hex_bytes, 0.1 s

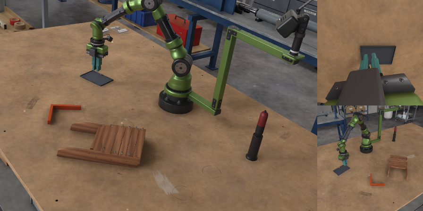R -212 849 1749, 1 100 0, -91 0 41, 11. Camera 1696, 6 51 86, 99 -11 0

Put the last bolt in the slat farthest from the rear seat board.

71A83788780A7FF77DE1B
